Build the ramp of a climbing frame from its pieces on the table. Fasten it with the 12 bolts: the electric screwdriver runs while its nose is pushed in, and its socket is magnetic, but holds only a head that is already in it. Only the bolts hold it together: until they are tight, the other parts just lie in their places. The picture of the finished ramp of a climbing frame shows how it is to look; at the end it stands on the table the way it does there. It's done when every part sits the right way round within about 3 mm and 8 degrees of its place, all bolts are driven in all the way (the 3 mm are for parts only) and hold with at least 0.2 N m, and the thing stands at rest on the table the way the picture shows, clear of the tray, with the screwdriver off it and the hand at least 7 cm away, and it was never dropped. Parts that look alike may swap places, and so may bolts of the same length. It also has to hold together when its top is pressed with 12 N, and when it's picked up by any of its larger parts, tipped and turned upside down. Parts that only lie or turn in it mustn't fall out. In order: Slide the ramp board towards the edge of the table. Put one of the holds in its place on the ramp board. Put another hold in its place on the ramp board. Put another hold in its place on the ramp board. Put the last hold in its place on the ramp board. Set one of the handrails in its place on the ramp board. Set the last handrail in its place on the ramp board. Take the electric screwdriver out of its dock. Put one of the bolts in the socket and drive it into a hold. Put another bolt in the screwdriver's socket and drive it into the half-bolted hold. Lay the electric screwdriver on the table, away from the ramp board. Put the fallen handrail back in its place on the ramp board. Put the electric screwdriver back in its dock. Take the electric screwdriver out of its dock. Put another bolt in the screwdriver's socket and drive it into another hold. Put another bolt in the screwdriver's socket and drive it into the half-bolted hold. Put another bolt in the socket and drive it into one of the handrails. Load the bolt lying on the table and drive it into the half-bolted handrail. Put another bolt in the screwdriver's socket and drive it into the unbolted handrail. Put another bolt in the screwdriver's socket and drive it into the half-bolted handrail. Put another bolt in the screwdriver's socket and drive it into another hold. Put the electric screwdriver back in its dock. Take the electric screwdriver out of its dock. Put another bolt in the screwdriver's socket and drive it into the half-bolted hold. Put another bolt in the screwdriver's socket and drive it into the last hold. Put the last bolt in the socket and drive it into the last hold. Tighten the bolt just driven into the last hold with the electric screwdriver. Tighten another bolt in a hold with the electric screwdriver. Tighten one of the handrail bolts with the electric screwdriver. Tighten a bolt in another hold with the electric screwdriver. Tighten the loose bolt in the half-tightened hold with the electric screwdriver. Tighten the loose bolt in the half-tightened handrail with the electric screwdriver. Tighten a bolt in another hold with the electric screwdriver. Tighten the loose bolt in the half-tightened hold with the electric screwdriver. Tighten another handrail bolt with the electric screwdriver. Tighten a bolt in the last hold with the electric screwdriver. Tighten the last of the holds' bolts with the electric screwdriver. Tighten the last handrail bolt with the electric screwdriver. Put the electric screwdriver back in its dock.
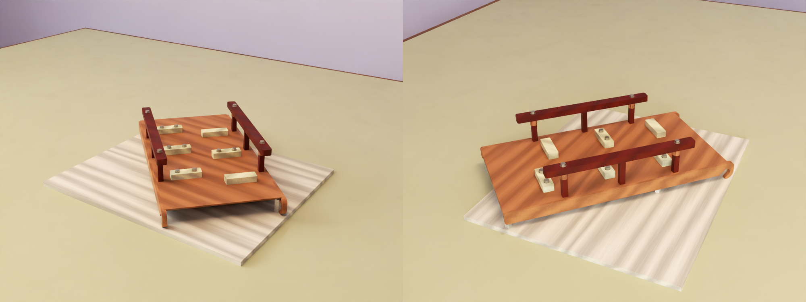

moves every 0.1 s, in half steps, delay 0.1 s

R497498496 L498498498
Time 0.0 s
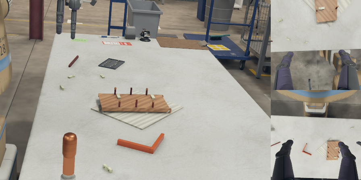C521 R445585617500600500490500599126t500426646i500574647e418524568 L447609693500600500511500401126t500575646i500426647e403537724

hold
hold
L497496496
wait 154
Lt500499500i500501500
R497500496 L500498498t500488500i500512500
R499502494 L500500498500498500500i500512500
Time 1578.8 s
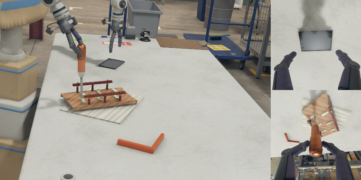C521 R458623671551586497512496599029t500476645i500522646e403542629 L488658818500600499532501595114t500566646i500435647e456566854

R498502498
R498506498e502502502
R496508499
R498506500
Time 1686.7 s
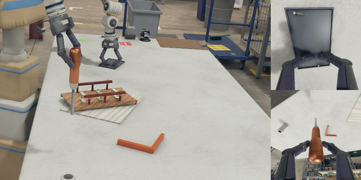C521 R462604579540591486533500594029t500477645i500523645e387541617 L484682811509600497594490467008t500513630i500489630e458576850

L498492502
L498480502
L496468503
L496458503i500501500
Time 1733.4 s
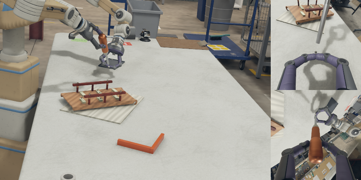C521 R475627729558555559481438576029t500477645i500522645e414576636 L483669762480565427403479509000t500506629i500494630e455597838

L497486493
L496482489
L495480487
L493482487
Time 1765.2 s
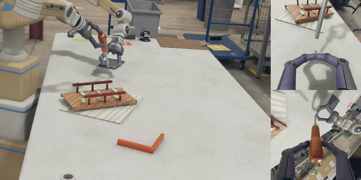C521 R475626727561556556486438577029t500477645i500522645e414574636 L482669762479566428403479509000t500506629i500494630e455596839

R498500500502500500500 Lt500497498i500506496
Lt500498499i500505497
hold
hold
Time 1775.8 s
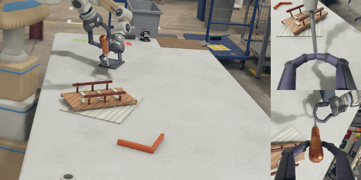C521 R477627728543583534570445546029t500477645i500522645e426564654 L483665757479565427404500527000t500506630i500494630e456595838

R496496499508526523500
R496496499505516513500
L495496497
hold
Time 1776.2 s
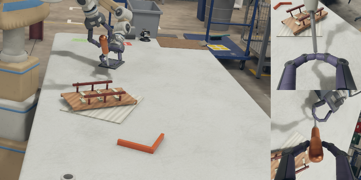C521 R476628728536588532583454532029t500477645i500522645e427563658 L483665757479565427404500527000t500506630i500494630e456595838

hold
R498496498502500500500 Lt500498499
L498496500i500507495
Lt500497498i500508494
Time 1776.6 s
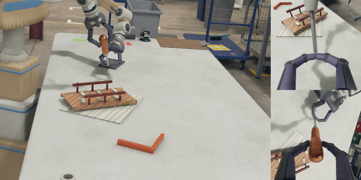C521 R476627728536588532583454531029t500477645i500522645e427563658 L482665756479565427404500527000t500506630i500494630e456595838

hold
L496498501t500496498i500509493
hold
Lt500495498i500510493
Lt500495497i500511492
Lt500494497i500512491
hold
Lt500494496i500513490
L496496499t500493496i500514490
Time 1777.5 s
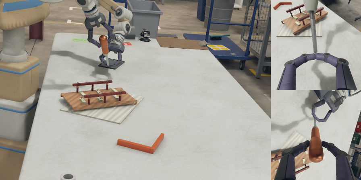C521 R477628728536588532583454531029t500477645i500522645e427563658 L483665757479565427404500527000t500506630i500494630e456595838

Li500514489
Lt500495497i500510492
L497498496t500498499i500505497
Lt500501500i500499500
Lt500503500i500498500
Lt500505500i500495500
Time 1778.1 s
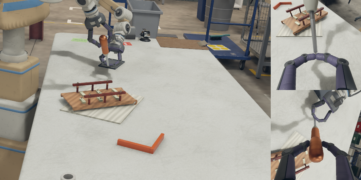C521 R477628728536588532583454531029t500477645i500522645e427563658 L483665756479565427404500527000t500507630i500493630e456595837

Lt500508500i500492500
hold
R496496499
Li500498501
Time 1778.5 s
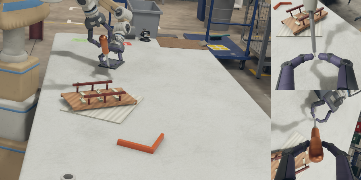C521 R477628728536588532583454531029t500477645i500522645e427563658 L483665756479565427404500527012t500515630i500486630e456595837

hold
hold
hold
hold
hold
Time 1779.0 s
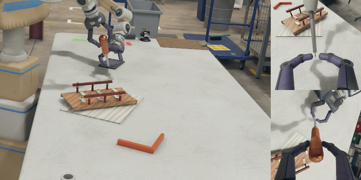C521 R476628728536588532583454531029t500477645i500522645e427563658 L483665756479565427404500527014t500515630i500485631e456595837

hold
hold
hold
hold
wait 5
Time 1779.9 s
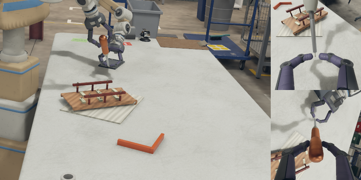C521 R476628728536588532583454531029t500477645i500522645e427563658 L483665756479565427404500527014t500515630i500485631e456595837

hold
hold
hold
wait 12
L496494501
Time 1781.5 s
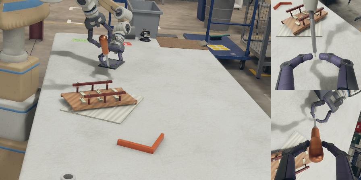C521 R476628728536588532583454531029t500477645i500522645e427563658 L483665756479565427404500527014t500515630i500485631e456595837

L496492503
R495494497 L500490508
R495492495 L502486512
R493482485500500498500 L503480518
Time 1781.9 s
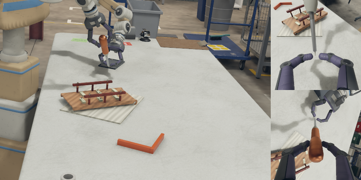C521 R476627728536588532583454531029t500477645i500522645e427563658 L483664758479565427404500527014t500515630i500485631e456595838

R489466472498498498500 L504474524
R484456456491494496500e489462472 L503476524
R483456440482488493500e486444470 L499486516e501492508
R483462432476482490500 L498494523
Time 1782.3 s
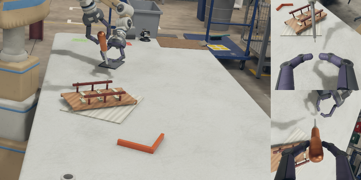C521 R474621721537588529581454536029t500477645i500522645e426559654 L484660762479565427404500527014t500515630i500485631e456592841

R482476426471478489500e480448469 L498498543500500500500
R484474424469474488500e476442470 L502488567
R484480424469472488500 L500494586500502498500
R484482426470472489500e474462472 L499496590504508491500t500511501i500488500
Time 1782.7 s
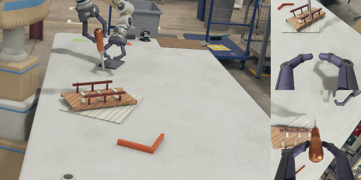C521 R471617706541590517570457557029t500477645i500522645e422547648 L485660773480565427404500527014t500515630i500485631e455590847

R485480430470472489500 L502490577508516480500t500519505i500477509
R483484430470470491500e471458475 L500490563512528469500t500524513i500467516
R482486428470470493500 L498492551517538460500t500531514i500467513
R484486428473470495500e468474469 L498492543520544455500t500528510i500471506
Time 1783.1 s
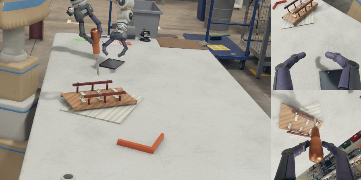C521 R469614691544589507553468579029t500477645i500522645e416540641 L486659789481573434410514541063t500538640i500458644e453585854

R485488430473470497500 L499494539522548455500t500521503
R485490430473468499500 L500492541524552457500t500511501i500491500
R487492429474468501500 L498492541525554461500t500506500
R487494431476468503500 L500492541525556463500
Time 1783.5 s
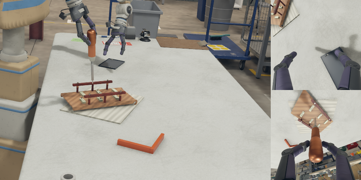C521 R466612677545589500533483593029t500477645i500522645e409536634 L487659798486586452437530572112t500564646i500436647e453578858

R488498439478472502500 L497492539524556467500
R489504453482478501500 L497492539527558470500
R492512471490486502500 L498492541527560472500
R495520487496494501500 L499494539528558476500
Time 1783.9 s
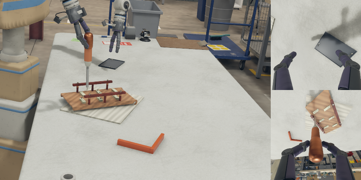C521 R464613666544590496516496599029t500477645i500522645e403537628 L487658806491595470473527592114t500566646i500435646e454573859

R497526494 L500494541529558480500
R496526499 L501496536528556485500e519478480
R496524499e507512503 L500496531524548489500
R494516499 L500496520519534492500
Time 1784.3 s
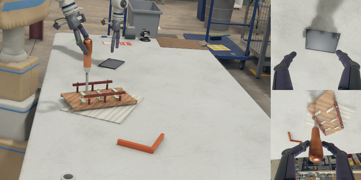C521 R464619664544590496514498599029t500477645i500522645e403540627 L488658815498600493521507598114t500566646i500435646e455569857

R494506501500500500500 L498496511511518496500
R494506501 L497498505
L498498502502502500500
L498498500
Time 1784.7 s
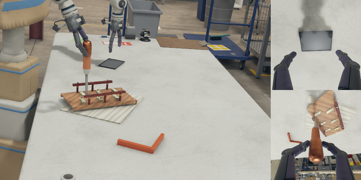C521 R464621664544590496514498599029t500477645i500522645e403541627 L488657818501600500532500595114t500566646i500435646e457567856

hold
hold
hold
hold
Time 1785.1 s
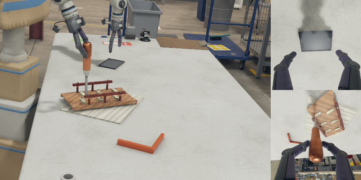C521 R464622664544590496514498599029t500477645i500522645e403541627 L488657818500600500533500595114t500566646i500435646e457567856

hold
hold
hold
hold
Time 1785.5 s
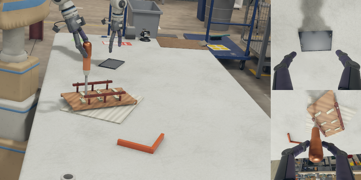C521 R464622664544590496514498599029t500477645i500522645e403541627 L488657818500600500532500595114t500566646i500435646e457567856

hold
hold
hold
hold
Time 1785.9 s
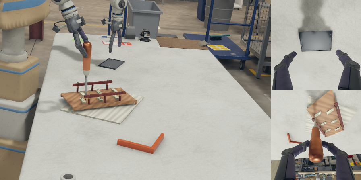C521 R464622664544590496514498599029t500477645i500522645e403541627 L488657818500600500532500595114t500566646i500435646e457567856

hold
hold
hold
hold
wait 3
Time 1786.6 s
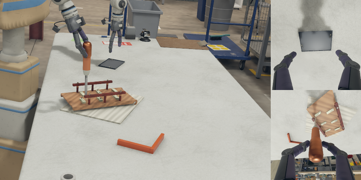C521 R464622664544590496514498599029t500477645i500522645e403541627 L488657818500600500532500595114t500566646i500435646e457567856

hold
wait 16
R491498506
R481500516
R479504520
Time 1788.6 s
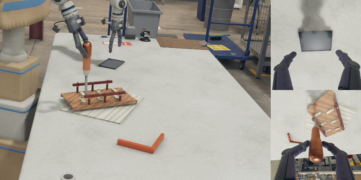C521 R463622664544590496514498599029t500477645i500522645e403541627 L488657818500600500532500595114t500566646i500435646e457567856

R486504513
R494504503
R496502499
R498502498
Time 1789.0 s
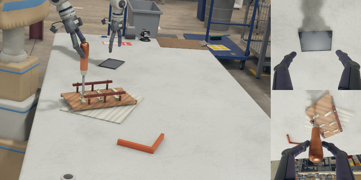C521 R461623667544590496514498599029t500477645i500522645e405541628 L488657818500600500532500595114t500566646i500435646e457567856

hold
R496498501
R496498501
hold
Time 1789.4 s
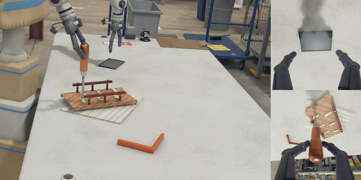C521 R461624667544590496514498599029t500477645i500522645e405542628 L488657818500600500532500595114t500566646i500435646e457567856

hold
hold
hold
hold
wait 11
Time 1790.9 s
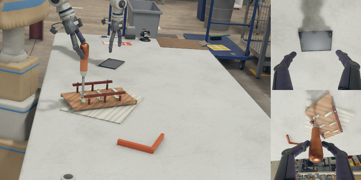C521 R461624667544590496514498599029t500477645i500522645e405542628 L488657818500600500532500595114t500566646i500435646e457567855

hold
hold
hold
hold
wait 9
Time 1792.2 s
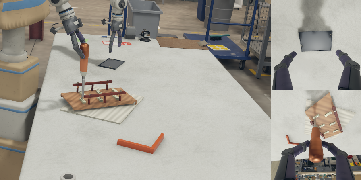C521 R461624667544590496514498599029t500477645i500522645e405542628 L488657818500600500532500595114t500566646i500435646e457567855

hold
hold
hold
hold
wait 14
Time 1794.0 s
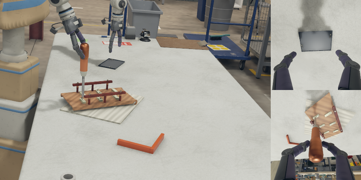C521 R461624667544590496514498599029t500477645i500522645e405542628 L488657818500600500532500595114t500566646i500435646e457567855

hold
hold
hold
R498494500
R498492500
